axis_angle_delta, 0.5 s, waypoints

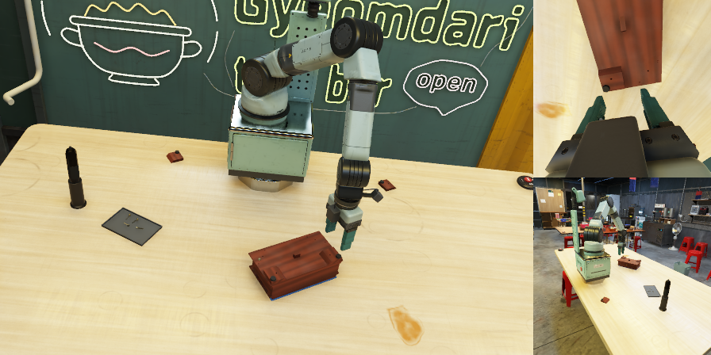R 399 205 878, -1 0 -100, -86 -51 1, 64. Camera 1511 -35 1917, -79 2 -61, -4 99 9

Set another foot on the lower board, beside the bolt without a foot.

position: -18.0 9.5 -0.9; rotation: -0.61 0.79 0.01 0.2
